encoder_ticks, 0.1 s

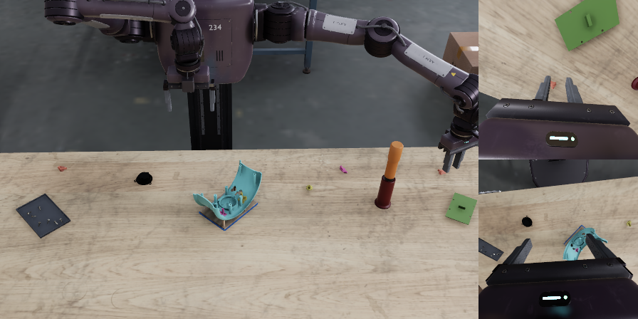R joints 127 24 -92 128 -78 35 -163, 304 -34 267, 0 0 -100, 0 100 0, 110. L joints 96 76 -123 35 -72 24 -101, 342 749 63, 5 0 -100, 44 -90 2, 30. Torso joints 665. Base. Camera 1567 87 1176, -75 1 -66, 1 100 0
3497,2326,999,3509,1161,2441,194,110,3143,2915,650,2448,1225,2320,895,30,665,0,0,2048

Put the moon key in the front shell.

3497,2326,998,3508,1161,2441,194,110,3098,2920,656,2442,1236,2334,956,30,665,0,0,2048
